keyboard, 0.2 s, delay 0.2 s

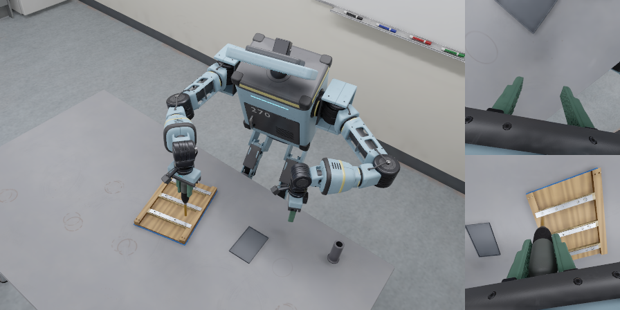R -94 1218 1038, 1 100 0, -88 1 47, 31. L 319 1310 1035, 0 100 0, 14 0 99, 60. Base. Camera 2212, 5 70 71, 100 -7 0

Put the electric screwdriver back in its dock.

R> x31 B 0 6 0.0
